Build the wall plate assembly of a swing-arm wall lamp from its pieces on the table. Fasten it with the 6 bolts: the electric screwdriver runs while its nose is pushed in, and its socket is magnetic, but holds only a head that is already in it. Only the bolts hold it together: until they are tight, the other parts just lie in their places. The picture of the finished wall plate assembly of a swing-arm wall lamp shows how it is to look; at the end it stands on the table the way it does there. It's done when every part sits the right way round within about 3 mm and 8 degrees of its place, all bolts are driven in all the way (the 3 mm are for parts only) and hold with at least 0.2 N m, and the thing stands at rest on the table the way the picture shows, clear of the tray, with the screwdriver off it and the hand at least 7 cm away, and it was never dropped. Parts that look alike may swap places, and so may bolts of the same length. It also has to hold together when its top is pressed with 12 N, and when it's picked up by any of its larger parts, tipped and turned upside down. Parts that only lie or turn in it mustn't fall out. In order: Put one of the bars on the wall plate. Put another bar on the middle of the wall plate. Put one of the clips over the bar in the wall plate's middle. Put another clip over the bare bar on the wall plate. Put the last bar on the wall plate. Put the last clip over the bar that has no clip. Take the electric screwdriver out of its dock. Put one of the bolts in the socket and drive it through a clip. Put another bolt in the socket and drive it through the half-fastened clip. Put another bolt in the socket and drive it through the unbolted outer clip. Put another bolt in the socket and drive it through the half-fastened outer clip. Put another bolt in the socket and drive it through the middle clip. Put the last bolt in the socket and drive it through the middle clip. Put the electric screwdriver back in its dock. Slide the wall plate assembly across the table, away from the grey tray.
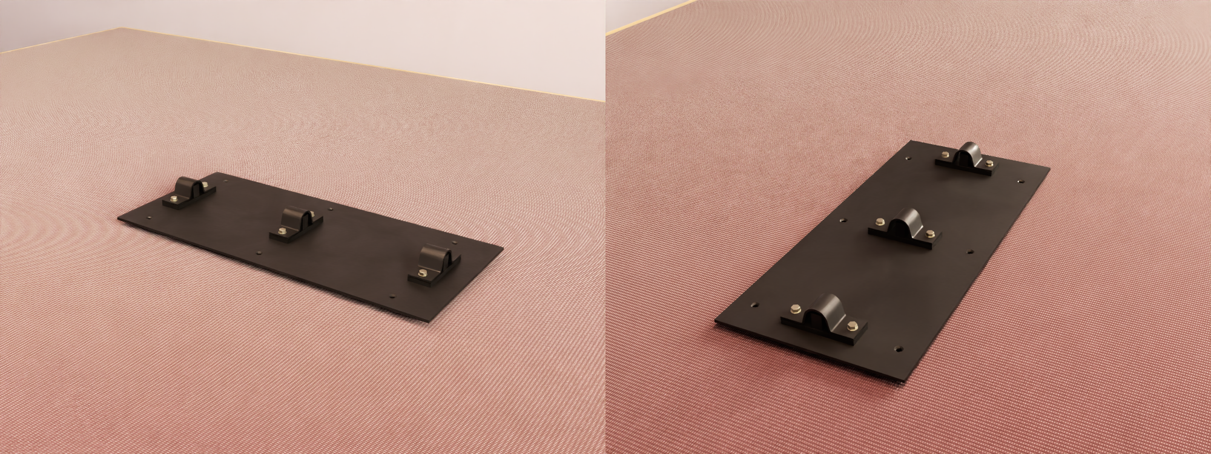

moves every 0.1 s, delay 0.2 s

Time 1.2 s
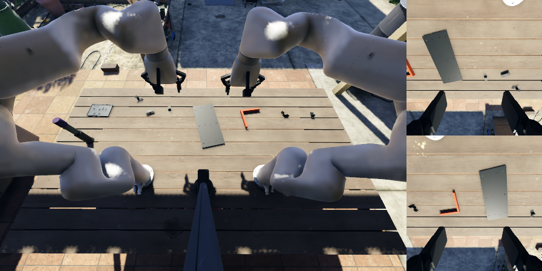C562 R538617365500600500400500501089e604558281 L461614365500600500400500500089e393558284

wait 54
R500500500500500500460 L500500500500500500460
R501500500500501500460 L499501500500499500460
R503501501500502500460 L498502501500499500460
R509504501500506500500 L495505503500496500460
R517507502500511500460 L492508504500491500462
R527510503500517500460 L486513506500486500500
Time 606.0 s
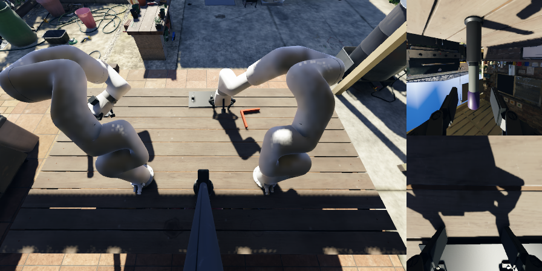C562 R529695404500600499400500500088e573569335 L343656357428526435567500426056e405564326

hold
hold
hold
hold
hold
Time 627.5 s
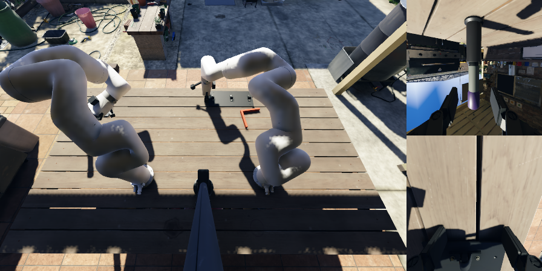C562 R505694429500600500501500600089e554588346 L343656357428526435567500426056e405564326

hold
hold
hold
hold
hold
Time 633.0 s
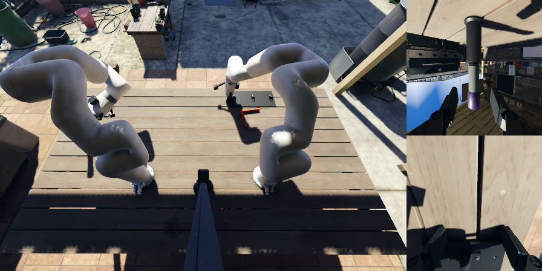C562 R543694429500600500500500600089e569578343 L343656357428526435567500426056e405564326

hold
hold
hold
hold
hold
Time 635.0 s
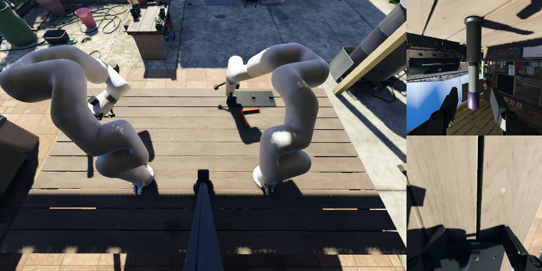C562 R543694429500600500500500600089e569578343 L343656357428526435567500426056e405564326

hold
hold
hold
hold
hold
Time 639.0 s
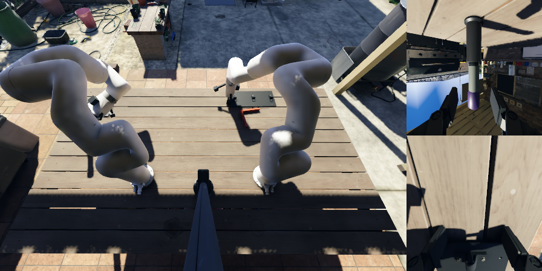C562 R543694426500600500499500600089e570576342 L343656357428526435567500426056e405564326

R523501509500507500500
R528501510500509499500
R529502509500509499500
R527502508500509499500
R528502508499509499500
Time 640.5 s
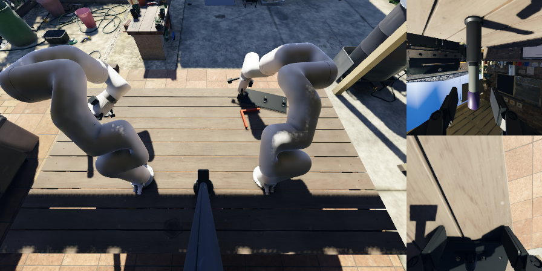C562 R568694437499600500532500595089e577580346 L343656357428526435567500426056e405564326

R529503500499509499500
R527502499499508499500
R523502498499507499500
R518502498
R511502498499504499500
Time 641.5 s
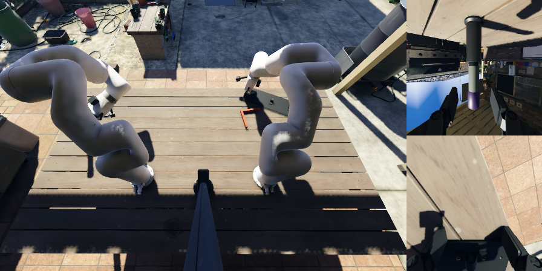C562 R579694438499600500544500590089e579580346 L343656357428526435567500426056e405564326

hold
hold
hold
hold
hold
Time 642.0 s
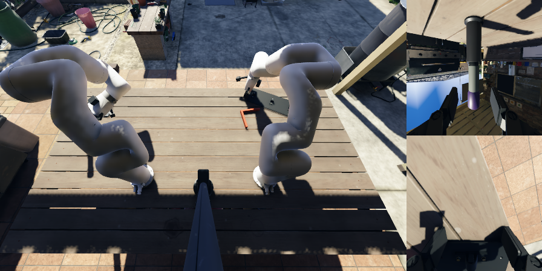C562 R580694438499600500545500590089e579580346 L343656357428526435567500426056e405564326

hold
hold
hold
hold
hold
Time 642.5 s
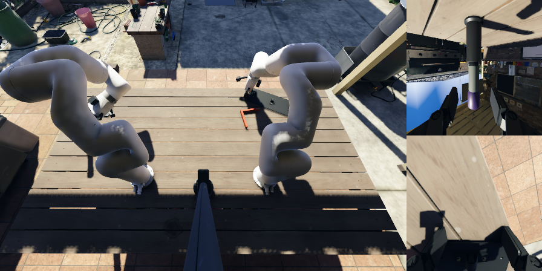C562 R580694438500600500545500589089e579580346 L343656357428526435567500426056e405564326

hold
hold
hold
hold
hold
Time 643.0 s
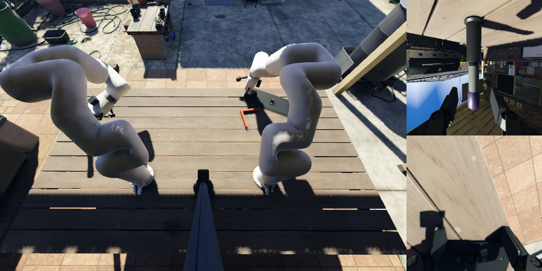C562 R580694438499600500545500589089e579580346 L343656357428526435567500426056e405564326

hold
hold
hold
hold
hold
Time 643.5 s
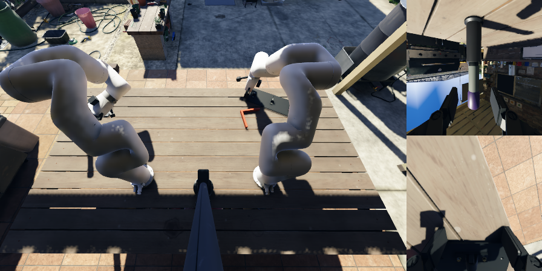C562 R580695438500600500545500589089e579580346 L343656357428526435567500426056e405564326

hold
hold
hold
hold
hold
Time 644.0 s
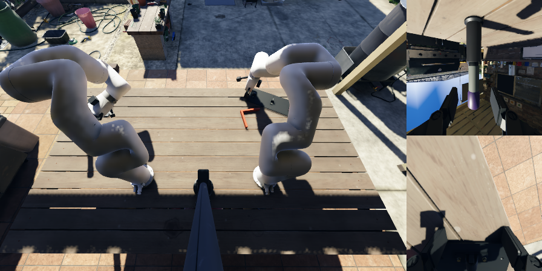C562 R580695438500600500545500589089e579580346 L343656357428526435567500426056e405564326

hold
hold
hold
hold
hold
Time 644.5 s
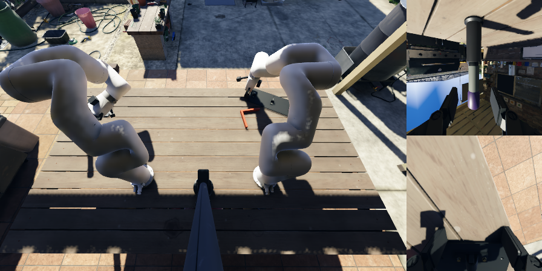C562 R580695438500600500545500589089e579580346 L343656357428526435567500426056e405564326

hold
hold
hold
hold
hold
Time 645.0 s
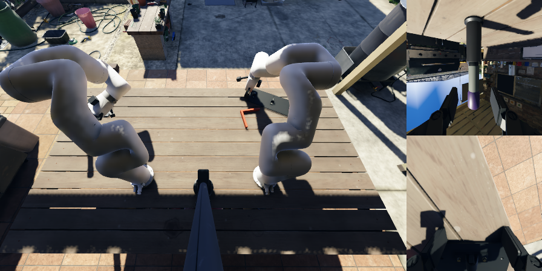C562 R581695438500600500545500589089e579580346 L343656357428526435567500426056e405564326

hold
hold
hold
hold
hold
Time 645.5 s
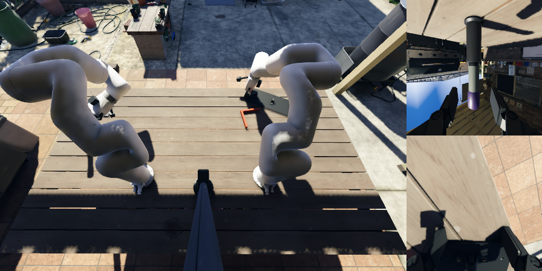C562 R581695438500600500545500589089e579580346 L343656357428526435567500426056e405564326

hold
hold
hold
R501500500
R504500500500501500500
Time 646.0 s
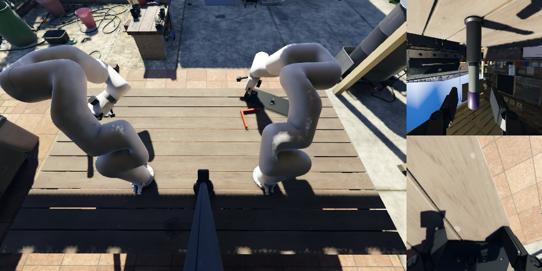C562 R581695438500600500545500589089e579580346 L343656357428526435567500426056e405564326

R508500500500503500500
R514501499500505500500
R520501499500507499500
R525501498500508499500
R527501497499509499500
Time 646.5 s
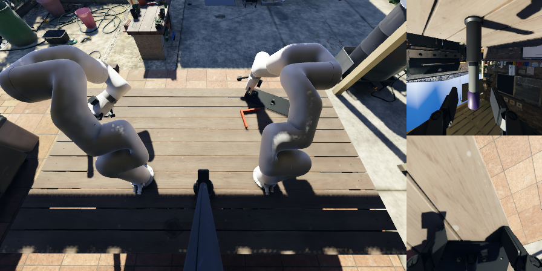C562 R583694438499600500549500587089e580580347 L343656357428526435567500426056e405564326

R528501496499510499500
R527501496500509500500
R526501495500509500500
R526501494499509499500
R527502493499509499500
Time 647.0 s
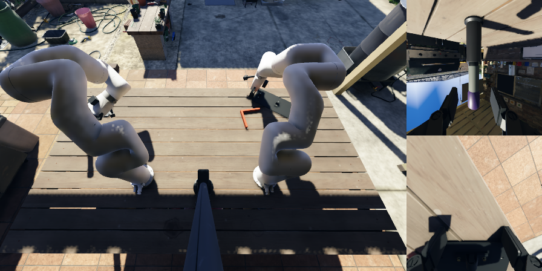C562 R593694438499600501559500581089e583580347 L343656357428526435567500426056e405564326

R528502493499510499500
R528502492499510499500
R526502491499509499500
R526502490499509500500
R526502489499509500500
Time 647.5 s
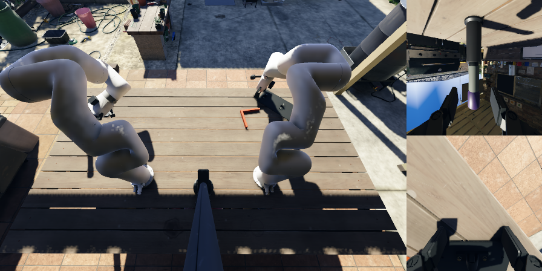C562 R603694437500600501569500572089e586580346 L343656357428526435567500426056e405564326

R526502489499510499500
R525502489499509499500
R524502490499508499500
R520502491499507500500
R513502493499506500500
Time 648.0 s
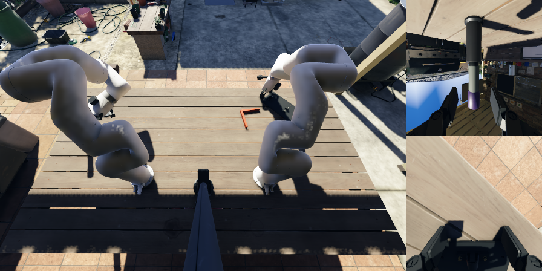C562 R613694433500600501577500563089e589579345 L343656357428526435567500426056e405564326

R511502493
hold
hold
hold
R503502497
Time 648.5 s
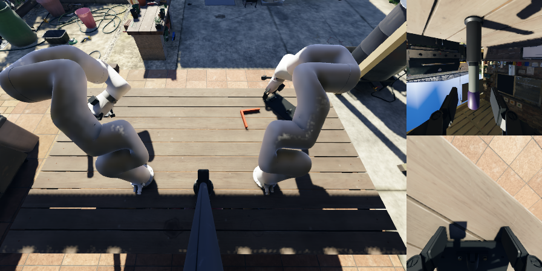C562 R617694432500600500580500559089e590579345 L343656357428526435567500426056e405564326

hold
hold
hold
hold
hold
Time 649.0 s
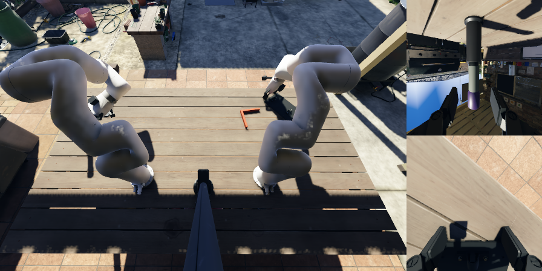C562 R617694432500600500581500559089e590579345 L343656357428526435567500426056e405564326

hold
hold
hold
hold
hold
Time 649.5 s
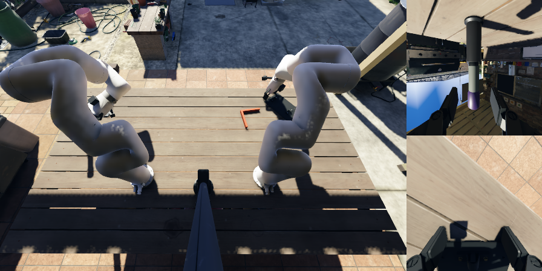C562 R618694431500600500581500559089e590579345 L343656357428526435567500426056e405564326

R502501498500501500500
R504501497500502500500
R508501495500503500500
R513501493500504500500
R518500491499506500500
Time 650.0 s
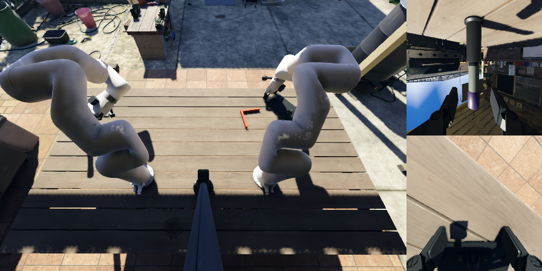C562 R618694431500600500581500558089e590579345 L343656357428526435567500426056e405564326

R522501488499508499500
R523501487500508499500
R521501487499508500500
R522501485499509500500
R522501484499509500500
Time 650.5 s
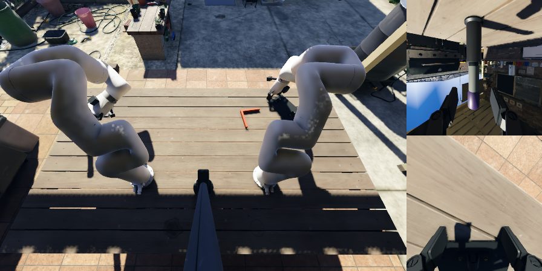C562 R627694428499600501587500549089e592578344 L343656357428526435567500426056e405564326

R521502483499509499500
R520502484499509499500
R519502484499509500500
R520503482499509500500
R519503481499509500500
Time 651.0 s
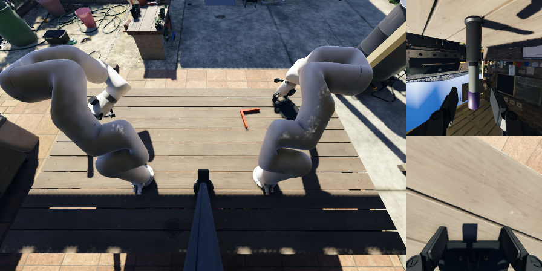C562 R634694423500600501592500539089e594577342 L343656357428526435567500426056e405564326

R519503480498510500500
R520503479498510500500
R518503479499509500500
R517503480499509500500
R515503481498509500500
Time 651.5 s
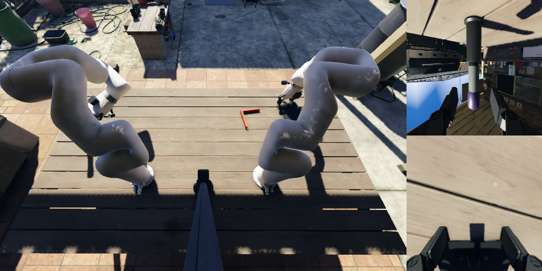C562 R643694415500600501597500525089e596575340 L343656357428526435567500426056e405564326

R513503482498508500500
R510502485499506500500
R506502489
R504502492
hold
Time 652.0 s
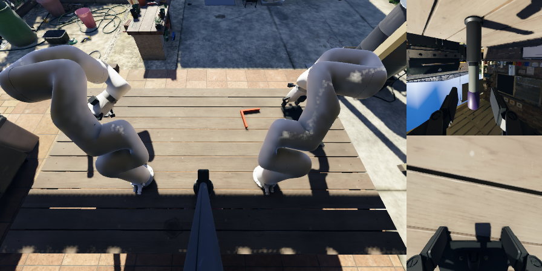C562 R648694410500600501599499517089e597574338 L343656357428526435567500426056e405564326

R501502495499502501500
hold
hold
hold
hold
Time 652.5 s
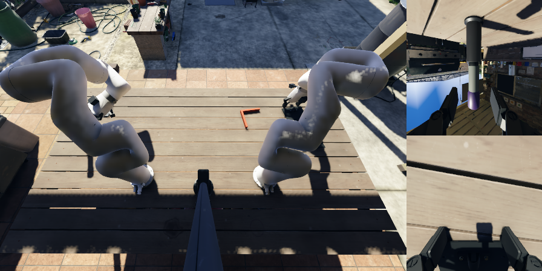C562 R649694409500600501599500516089e598574338 L343656357428526435567500426056e405564326

hold
hold
hold
hold
hold
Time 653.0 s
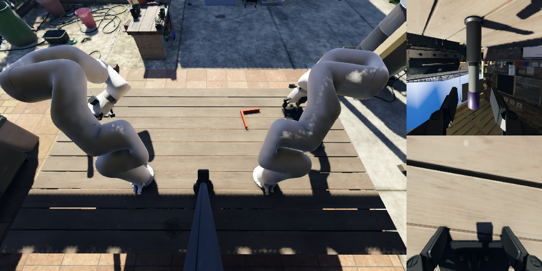C562 R649694409500600500599500516089e598574338 L343656357428526435567500426056e405564326

hold
R500501499
hold
hold
hold
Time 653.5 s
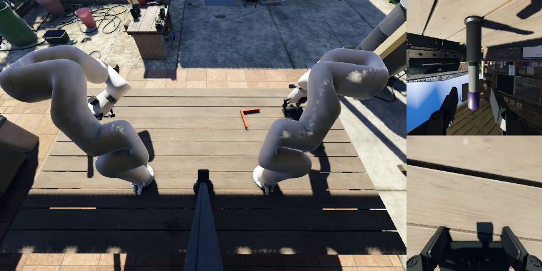C562 R649694408500600500599500515089e598574338 L343656357428526435567500426056e405564326

hold
hold
hold
hold
hold
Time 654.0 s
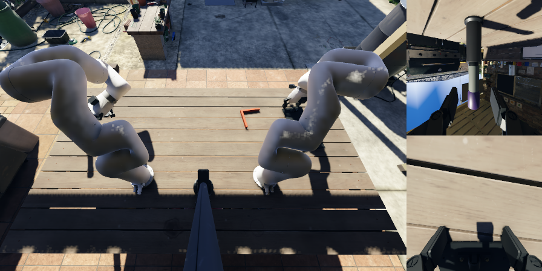C562 R649694408499600500599500515089e598574338 L343656357428526435567500426056e405564326

hold
hold
hold
hold
R500500500
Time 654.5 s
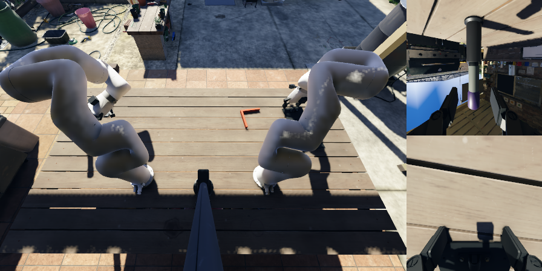C562 R649695408499600500599501515089e598574338 L343656357428526435567500426056e405564326

hold
hold
hold
hold
hold
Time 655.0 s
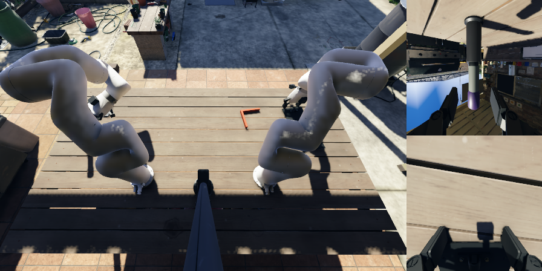C562 R649695408499600500599501515089e598574338 L343656357428526435567500426056e405564326

hold
hold
hold
hold
hold
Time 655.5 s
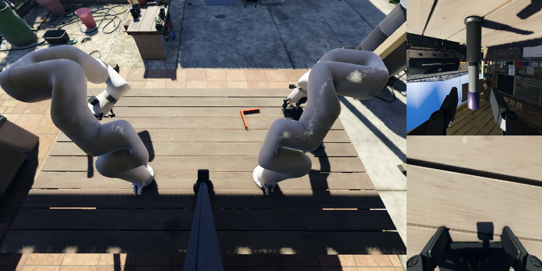C562 R649695408499600500599501515089e598574338 L343656357428526435567500426056e405564326

hold
hold
hold
hold
hold
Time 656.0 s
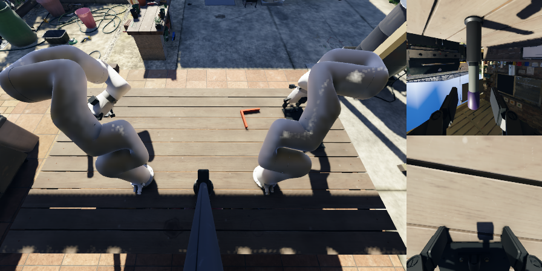C562 R649695408499600500599500515089e598574338 L343656357428526435567500426056e405564326

R500498502
R500497504
R499493506e495500502
R499488505
R500482505
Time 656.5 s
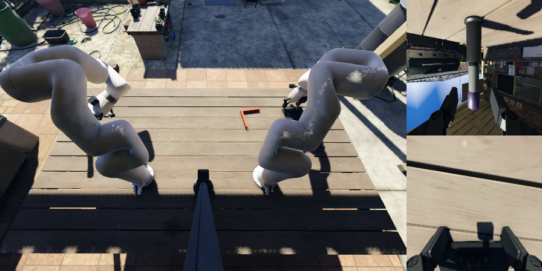C562 R649694409499600500599501515089e597574339 L343656357428526435567500426056e405564326

R503479502500502499500
R503483498499506500500
R506489494500511500500
R510496487500516500500
R511499485500518500500
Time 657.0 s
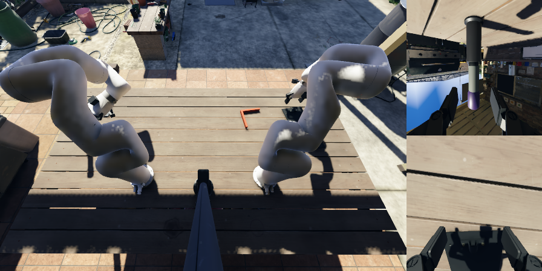C562 R650685410500600500600500509089e595571336 L343656357428526435567500426056e405564326

R512501485500518500500
R512502485500519500500
R512501486500519500500
R512501485500518500500
R512501485500518500500
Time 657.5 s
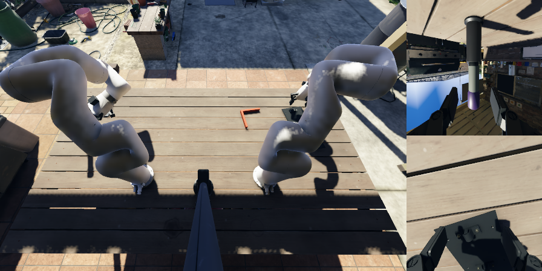C562 R656684402500600500597500474089e596570334 L343656357428526435567500426056e405564326

R512501486500518500500
R513501486500519500500
R513501485500519500500
R512501484500519500500
R512501485500519500500
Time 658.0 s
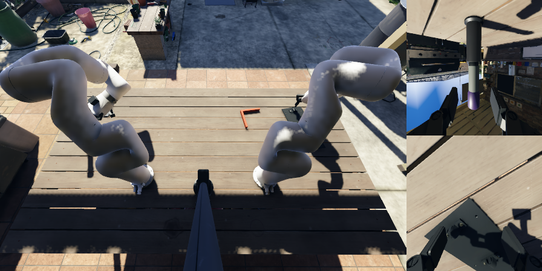C562 R664685393500600500579500439089e596569333 L343656357428526435567500426056e405564326

R512499486500518500500
R511500485500518500500
R512501485500518500500
R513501486500519500500
R512502486500519500500
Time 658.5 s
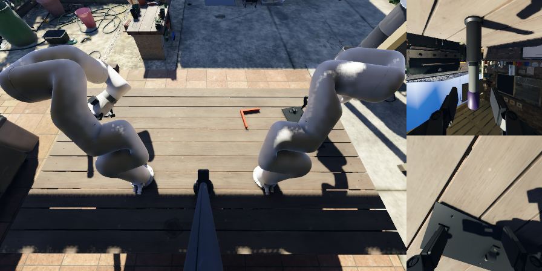C562 R669685386500600500555500417089e597569332 L343656357428526435567500426056e405564326

R512501485500518500500
R511501486500516500500
R509501489500513500500
R506501493499510500500
R504500496499506500500
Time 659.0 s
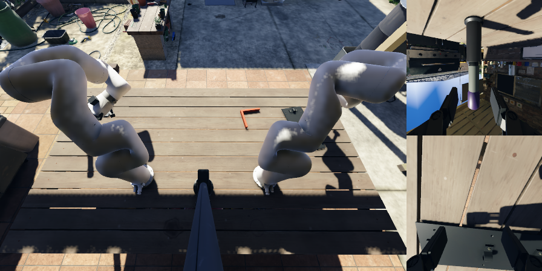C562 R676686378500600500523500403089e598569332 L343656357428526435567500426056e405564326

R502499499500502500500
hold
hold
hold
hold
